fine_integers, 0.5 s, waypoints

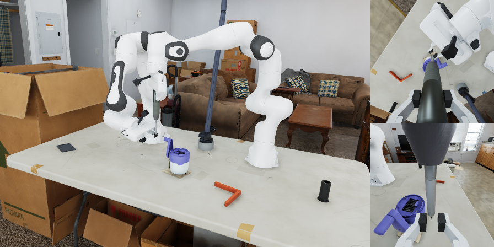R 483 -95 208, 0 98 -18, 100 0 -1, 17. L 482 -83 398, 0 -1 -100, -71 -70 1, 33. Camera 1617 576 662, -87 -39 -28, -42 91 4
48313,-9461,20765,-13423,-13342,-11150,1664,48241,-8330,39785,28866,-12142,94,3303

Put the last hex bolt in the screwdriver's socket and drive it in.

48312,-9471,20748,-13425,-13341,-11147,1664,45379,-4000,40315,28868,-12138,112,2020
